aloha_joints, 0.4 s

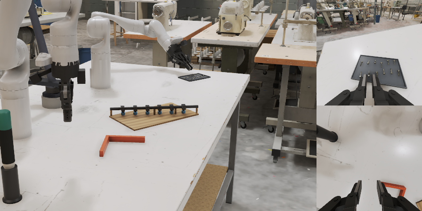R joints 3 15 37 121 -12 48 68, 348 -481 931, 0 0 -100, -45 89 -1, 34. L joints -115 94 -82 92 43 51 71, 390 722 808, 75 -34 -56, -42 -91 -1, 11. Camera 946 -1486 1326, -30 90 -31, 95 32 1
[-2.011, 1.649, -1.430, 1.598, 0.751, 0.885, 1.232, 0.13, 0.049, 0.255, 0.649, 2.115, -0.207, 0.831, 1.194, 0.40]

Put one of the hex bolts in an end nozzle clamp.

[-1.991, 1.684, -1.436, 1.548, 0.735, 0.932, 1.282, 0.13, 0.050, 0.254, 0.649, 2.115, -0.206, 0.830, 1.193, 0.40]
